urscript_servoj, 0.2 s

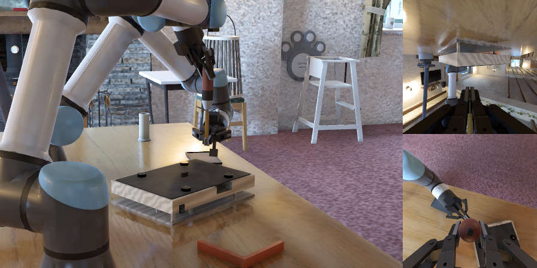R joints 48 26 72 122 105 29, 514 196 319, 46 13 -88, 28 -96 0, 33. L joints -14 38 94 53 44 8, 532 219 107, -49 -86 -13, 87 -50 0, 2. Camera -56 -1439 525, 32 92 -22, 95 -32 2
servoj([0.8407, 0.4569, 1.2548, 2.1331, 1.8279, 0.5054]) # right
rq_move(158) # right
servoj([-0.2410, 0.6690, 1.6330, 0.9292, 0.7737, 0.1359]) # left
rq_move(250) # left

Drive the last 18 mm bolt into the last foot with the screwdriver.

servoj([0.8399, 0.4621, 1.2455, 2.1255, 1.8291, 0.5042]) # right
rq_move(187) # right
servoj([-0.2411, 0.6699, 1.6312, 0.9255, 0.7742, 0.1339]) # left
rq_move(255) # left
